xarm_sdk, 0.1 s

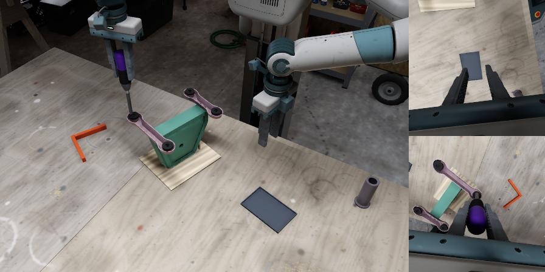R 635 -164 370, 0 0 -100, 23 -97 0, 33. L 532 247 247, -1 0 -100, -98 22 1, 40. Base. Camera 1258 484 976, -61 -37 -70, -53 85 0
right.set_servo_cartesian([635.0, -164.4, 369.5, -179.9, -0.2, 13.4])
right.set_gripper_position(220)
left.set_servo_cartesian([531.7, 246.9, 247.1, 179.7, -0.1, -102.8])
left.set_gripper_position(267)
base.move(0.0, 0.0, 0.0)

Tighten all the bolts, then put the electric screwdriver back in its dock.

right.set_servo_cartesian([626.2, -166.7, 360.6, -179.9, -0.1, 13.4])
right.set_gripper_position(154)
left.set_servo_cartesian([531.5, 246.8, 247.2, 179.7, -0.1, -102.8])
base.move(0.0, -0.1, 0.0)
